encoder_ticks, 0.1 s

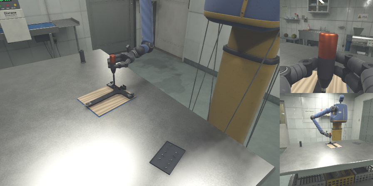R joints 13 70 -85 104 62 5 146, 590 -450 190, 95 31 -4, 31 -95 2, 27, tips 0 -26 176, 15 23 177, -15 23 178. Torso joints 942. Base. Camera 1064 524 669, -48 -69 -54, -82 57 0
2196,2848,1084,3231,2755,2105,3704,27,0,-26,176,15,23,177,-15,23,178,942,0,0,2048

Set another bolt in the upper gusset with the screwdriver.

2195,2846,1084,3230,2755,2104,3703,13,0,-8,169,15,8,172,-15,7,173,942,0,0,2048
